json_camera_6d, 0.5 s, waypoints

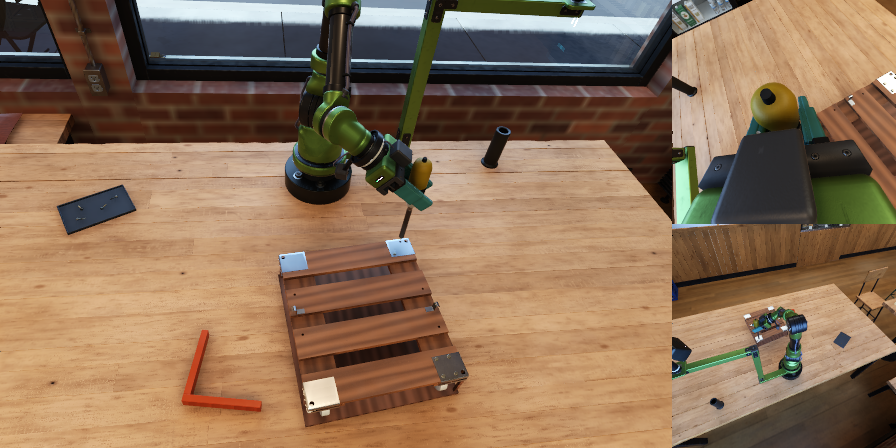R 162 -57 820, 75 51 42, -15 75 -65, 40. Camera 778, 8 -67 -74
{"arm": {"position": [0.162, -0.057, 0.820], "rotation": [0.641, -0.430, -0.636, -0.145, 0.745, -0.651], "gripper": 0.040}}

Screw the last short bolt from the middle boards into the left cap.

{"arm": {"position": [0.162, -0.054, 0.823], "rotation": [0.640, -0.428, -0.638, -0.149, 0.745, -0.650], "gripper": 0.024}}
